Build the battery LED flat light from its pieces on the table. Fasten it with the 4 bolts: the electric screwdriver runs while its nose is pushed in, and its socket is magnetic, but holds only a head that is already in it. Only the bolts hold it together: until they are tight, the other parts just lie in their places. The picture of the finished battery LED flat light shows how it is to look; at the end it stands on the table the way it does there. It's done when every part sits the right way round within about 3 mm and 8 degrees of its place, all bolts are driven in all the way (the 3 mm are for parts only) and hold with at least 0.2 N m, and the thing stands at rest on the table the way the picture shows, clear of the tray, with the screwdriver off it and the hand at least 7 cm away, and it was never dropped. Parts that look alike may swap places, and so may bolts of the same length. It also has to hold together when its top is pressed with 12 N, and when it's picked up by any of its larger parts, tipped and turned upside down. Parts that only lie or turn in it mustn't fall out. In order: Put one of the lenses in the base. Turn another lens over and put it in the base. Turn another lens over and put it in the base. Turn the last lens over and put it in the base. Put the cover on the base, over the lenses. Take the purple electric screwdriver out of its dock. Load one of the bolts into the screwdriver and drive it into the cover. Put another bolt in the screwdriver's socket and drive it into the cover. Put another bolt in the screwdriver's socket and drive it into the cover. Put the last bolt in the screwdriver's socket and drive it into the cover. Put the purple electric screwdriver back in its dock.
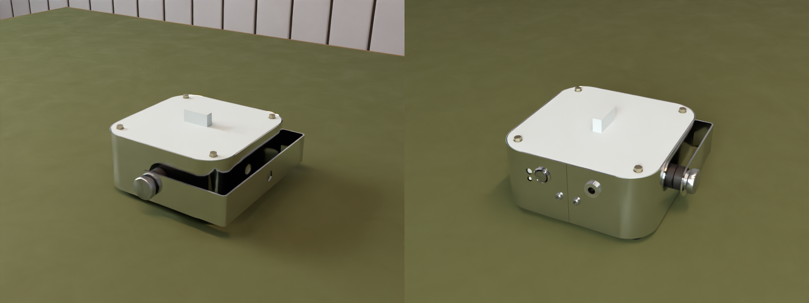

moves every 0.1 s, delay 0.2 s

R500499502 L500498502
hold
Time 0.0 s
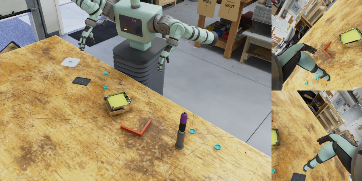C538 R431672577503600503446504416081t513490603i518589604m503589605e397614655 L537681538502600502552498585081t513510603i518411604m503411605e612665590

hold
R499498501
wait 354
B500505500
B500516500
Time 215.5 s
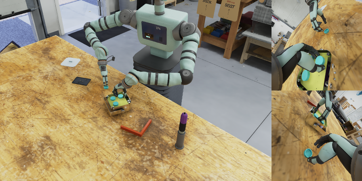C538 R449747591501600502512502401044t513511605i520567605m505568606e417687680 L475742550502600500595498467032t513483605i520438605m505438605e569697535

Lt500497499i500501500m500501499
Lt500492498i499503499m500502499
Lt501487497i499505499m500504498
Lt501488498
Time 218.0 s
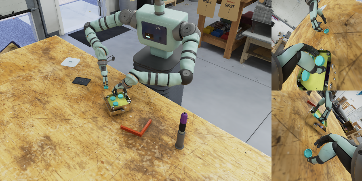C538 R449747591501600502512502401044t513511605i520567605m505568606e417687680 L475742550502600500595498467045t513489605i521433605m505429605e569697535

L500499501m500503500
hold
hold
Lt500498500i499502500m500502500
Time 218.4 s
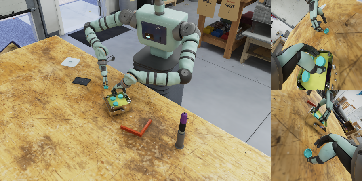C538 R449747591501600502512502401044t513511605i520567605m505568606e417687680 L474742550505600500594496467044t513489605i521433605m505431605e567696535

Lt500495500i499505500m500505500
hold
Lt500495500i500505500m500505500
Lt500496500i500505500m500505500
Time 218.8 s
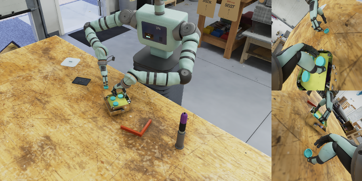C538 R449747591501600502512502401044t513511605i520567605m505568606e417687680 L474742550505600500594496467041t513487605i520435605m505433605e567696535

Lt500496500i500505500m500505500
Lt500496500i500505500m500505500
Lt500501500i501500500m500505500
Lt500501500i500499500m500502500
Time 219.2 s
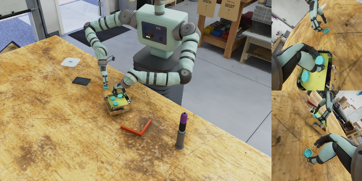C538 R449747591501600502512502401044t513511605i520567605m505568606e417687680 L474742550505600500594496467030t513483605i520441605m505440605e567696535

Lt500494499i500503500
Lt501489498i499505499m500501499
Lt501486497i499507498m500503498
Lm500504498
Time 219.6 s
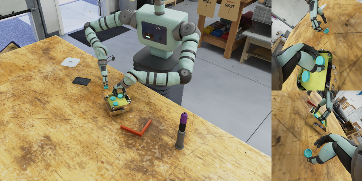C538 R449747591501600502512502401044t513511605i520567605m505568606e417687680 L474742550505600500594496467029t513483605i520441606m505442605e567696535

Lm500505499
Li499507499
L501497501
L501496500
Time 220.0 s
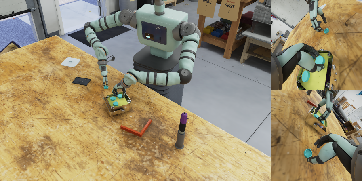C538 R449747591501600502512502401044t513511605i520567605m505568606e417687680 L474742550505600500594496467026t513481604i520442605m505442605e567696535

L501495500
L501494499
L501494499
hold
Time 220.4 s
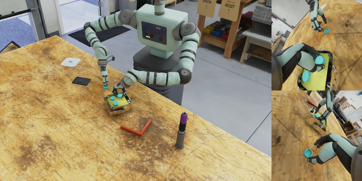C538 R449747591501600502512502401044t513511605i520567605m505568606e417687680 L474741550505600500594496467026t513481604i520442606m506442605e567696535

hold
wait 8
L502499500500501500500m500505498
L503500501500503502500
L505500502500505504500
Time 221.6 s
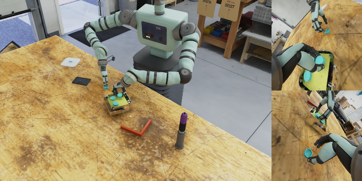C538 R449747591501600502512502401044t513511605i520567605m505568606e417687680 L474740550505600500594496467026t513481604i520442606m506442605e567695534

L506501502499506505500
L506502501499507505500
L504502500
L501502500
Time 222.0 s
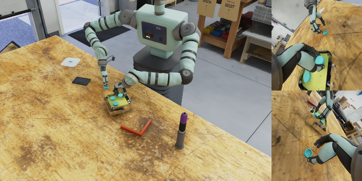C538 R449747591501600502512502401044t513511605i520567605m505568606e417687680 L476741550500600500592500461026t513481604i520442606m506442605e570697535

L500501501
L501500501
L502501500500497500500
L502501500500493500500
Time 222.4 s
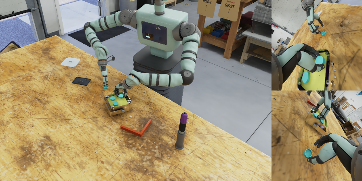C538 R449747591501600502512502401044t513511605i520567605m505568606e417687680 L476742550498600499591502458026t513481604i520442606m506442605e571698535

L502500501500491500500
L502500501501490500500t502489498
L502500501501490501500
L501500501500492501500t503489498
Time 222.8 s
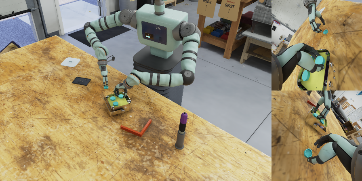C538 R449747591501600502512502401044t513511605i520567605m505568606e417687680 L476742550498600499594501465026t511480604i520442606m506442605e572699535

L501500501500498500500
L501501501500505500500
L501501501500508500500t503489498
L501501501500508500500
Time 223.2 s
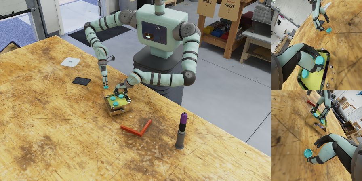C538 R449747591501600502512502401044t513511605i520567605m505568606e417687680 L476742550498600500597502475026t511481604i520442606m506442605e573699535

L501501501500508500500
L501501500500507500500
L501501500500502500500
L502501500500496500500
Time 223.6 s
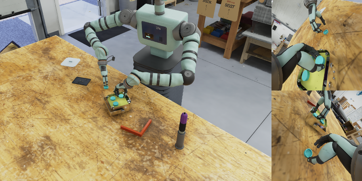C538 R449747591501600502512502401044t513511605i520567605m505568606e417687680 L476742550498600500593502463026t513481604i520442606m506442605e571698535

L502501500500493501500
L501501500500492501500i499507498
L501501501500492500500
L501501501500493500500
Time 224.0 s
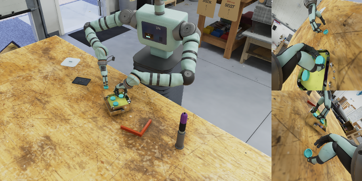C538 R449747591501600502512502401044t513511605i520567605m505568606e417687680 L476742550498600499594502466026t513481604i520442606m506442605e572698535

L501501501500498500500
L501500501500503500500
L501501501500505501500
L501501501500505501500m499505499
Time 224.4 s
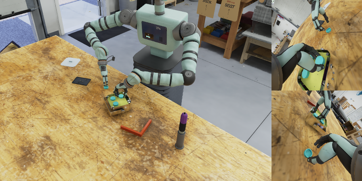C538 R449747591501600502512502401044t513511605i520567605m505568606e417687680 L476742550498600499596501474026t512481604i520443605m506442605e572699535

hold
L501501500501501500500
hold
hold
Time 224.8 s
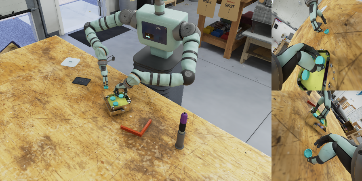C538 R449747591501600502512502401044t513511605i520567605m505568606e417687680 L476742550498600499595502468026t512481604i520443605m505443605e572698535

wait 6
Lt501489498
Lt500495499i500503499m500502499
Lt500501500i500499500m500499500
hold
L502501501t500502500i500499500m500499500
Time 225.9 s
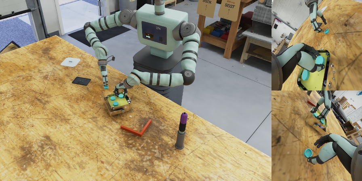C538 R449747591501600502512502401044t513511605i520567605m505568606e417687680 L476742550498600500594502467026t513481604i520442605m505443605e572698535

Lt500503500i500498500m500498500
Lt500505500i500497500m500497500
Lt501507501i500494500m500494500
Lt501508501i500496500
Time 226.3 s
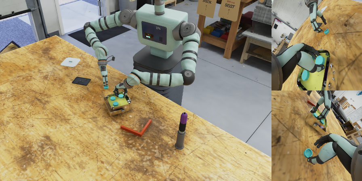C538 R449747591501600502512502401044t513511605i520567605m505568606e417687680 L476742550498600500594502467029t512482604i520440606m505440605e572698535

Lt501509501m501497500
Lt501508500
L501500500t501508500
L501497500
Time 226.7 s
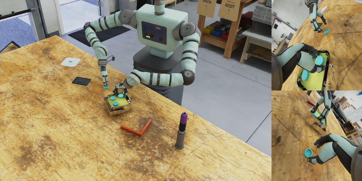C538 R449747591501600502512502401044t513511605i520567605m505568606e417687680 L476742550498600500594502467038t513485604i520435606m505435605e572698535

L501491500
L501484501t500498500
L501481502t499495500
L501479502
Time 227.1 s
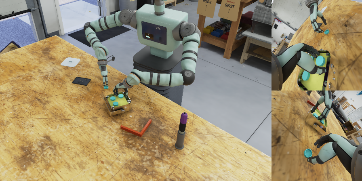C538 R449747591501600502512502401044t513511605i520567605m505568606e417687680 L476741550498600500594502467045t513492604i520435606m506435605e572698535

L501482501
L500488500t500498500
L500493500
hold
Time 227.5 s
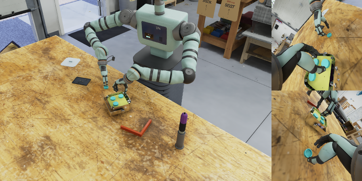C538 R449747591501600502512502401044t513511605i520567605m505568606e417687680 L476733551498600500594502467040t513488604i520435606m506435605e572694533

hold
hold
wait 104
L501500500
L502503500
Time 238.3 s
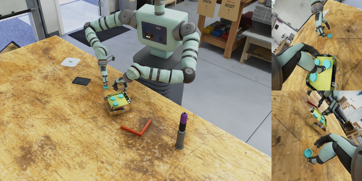C538 R449747591501600502512502401044t513511605i520567605m505568606e417687680 L476732551498600500594502467039t513487604i520435606m506435605e571693532

L502507500500500499500
L501512500
L501515500500500499500
L501513500500500499500
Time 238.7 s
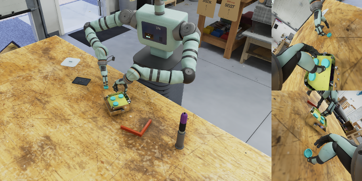C538 R449747591501600502512502401044t513511605i520567605m505568606e417687680 L476735550499600500594501467039t513487604i520435606m506435605e571694533

L501509500
L502506500
L502504500
L501502500
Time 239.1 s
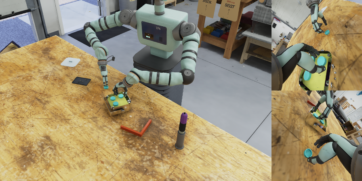C538 R449747591501600502512502401044t513511605i520567605m505568606e417687680 L476740550500600500594500467039t513487604i520435606m506435605e571696534

hold
hold
Lt500498500i500503500m500502500
Lt500495500i500506500m500505500
Li500506500m500505500
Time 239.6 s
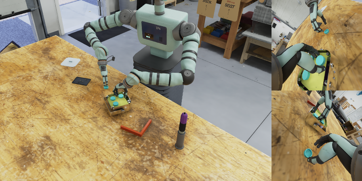C538 R449747591501600502512502401044t513511605i520567605m505568606e417687680 L476742550500600500594500467039t513487604i520435606m506435605e571697535

Lt500496500i500506500m500505500
Lt500496500i500506500m500505500
Lt500501500i500502500m500505500
Lm500505500
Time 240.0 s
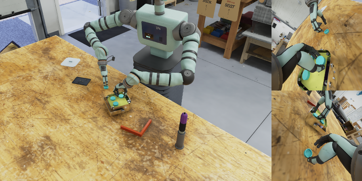C538 R449747591501600502512502401044t513511605i520567605m505568606e417687680 L476742550500600500594500467029t513483605i520441606m506441605e571697535

Lt500497499i499504499m500501499
Lt501491499i499506499m500501499
Lt501487498i499507499m500502499
Lt501486497i499507498m500504498
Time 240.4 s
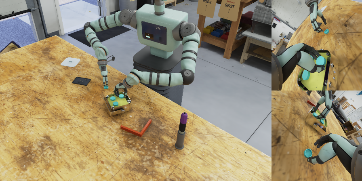C538 R449747591501600502512502401044t513511605i520567605m505568606e417687680 L476742550500600500594500467028t513484605i520443606m506444605e571697535

Li499508498m499505499
hold
Lt501488498
hold
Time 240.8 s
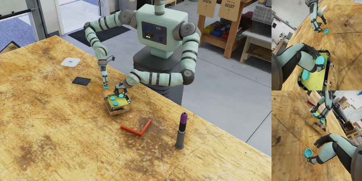C538 R449747591501600502512502401044t513511605i520567605m505568606e417687680 L476742550500600500594500467026t512482604i521443606m505444605e571697535

hold
hold
hold
hold
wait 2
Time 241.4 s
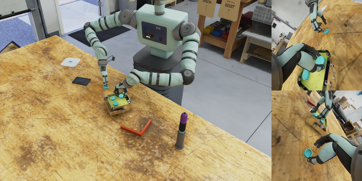C538 R449747591501600502512502401044t513511605i520567605m505568606e417687680 L476742550500600500594500467026t512482605i521443606m505444605e571697535

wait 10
Lm501504498
hold
hold
hold
hold
hold
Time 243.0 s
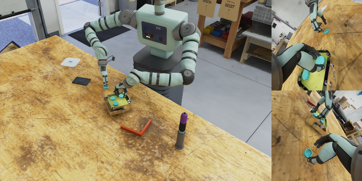C538 R449747591501600502512502401044t513511605i520567605m505568606e417687680 L476742550500600500594500467026t512482605i521443606m506444605e571697535

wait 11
Lt502488497
hold
hold
Li498509498
hold
hold
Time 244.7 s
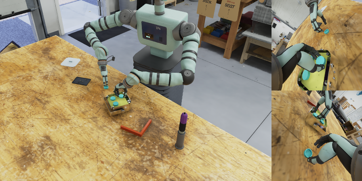C538 R449747591501600502512502401044t513511605i520567605m505568606e417687680 L476742550500600500594500467026t513482604i521443606m506444605e571697535

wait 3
Li499508498
hold
hold
L501499500501502499500
L500499500504506497500
L499499499506509496500
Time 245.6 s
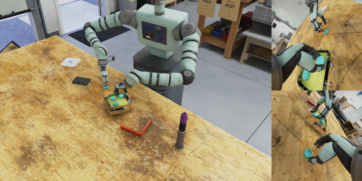C538 R449747591501600502512502401044t513511605i520567605m505568606e417687680 L476742550500600500594500467026t513482604i520443606m506444605e571697535

L500499500504509497500
L501499500501506499500
L501499500500499500500t501488498
L502499500500493500500
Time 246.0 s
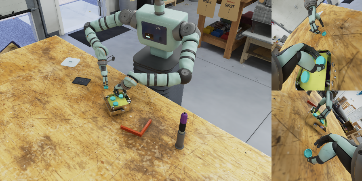C538 R449747591501600502512502401044t513511605i520567605m505568606e417687680 L476742550505600506590498457026t513482604i520443606m506444605e567696535

L502499501500491500500
L502499501500491500500m499504499
L501499500500491500500
L501499500500493500500
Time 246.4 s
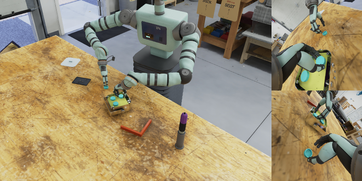C538 R449747591501600502512502401044t513511605i520567605m505568606e417687680 L476742550505600506593498463026t513482605i520443606m506444605e568696535

L501499501500499501500
L501500501500505501500
L500500501500508500500
L500499501500509500500
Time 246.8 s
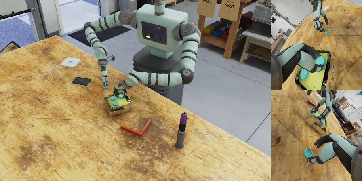C538 R449747591501600502512502401044t513511605i520567605m505568606e417687680 L476742550504600507596498471026t512482604i520443606m505444605e569696534

L500499501500509500500m500503499
L501499501500506500500
L501499500499500500500
L502499500499495500500
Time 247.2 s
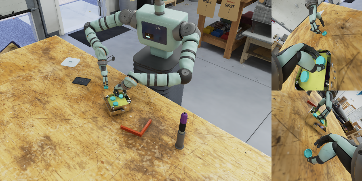C538 R449747591501600502512502401044t513511605i520567605m505568606e417687680 L476742550505600506591498459026t513482605i520444606m505445605e567696535

L502499500500493500500
L502499500500492500500t500487497
L502499500500492500500
L501499501500494500500
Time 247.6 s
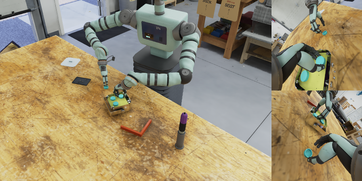C538 R449747591501600502512502401044t513511605i520567605m505568606e417687680 L476742550505600506593498463026t513482605i520443606m505444605e568696534

L501499501500499501500
L501499501500504501500
L501499501500506500500
L501499501500505500500
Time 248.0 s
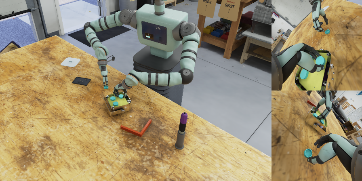C538 R449747591501600502512502401044t513511605i520567605m505568606e417687680 L476742550504600506595498470025t511482604i520443606m505444605e569696534

L501499501500503500500
hold
hold
hold
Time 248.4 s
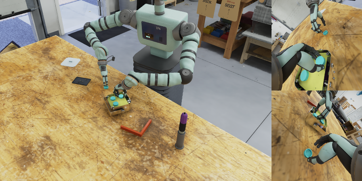C538 R449747591501600502512502401044t513511605i520567605m505568606e417687680 L476742550505600506593498464026t512482604i520443606m505444605e568696534

Lt502488497i499509497
hold
hold
Lt502488498
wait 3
Lt502491499i499506499m500503500
Lt501497500i500502500m500501500
Lt500501500i500499500m500499500
Lt500501500i500499500m500498500
Lt500502500i500498500m500498500
Lt500502500i500498500m500497500
Lt500505500i500493500m500493500
Lm500492500
Lt501504500m501492500
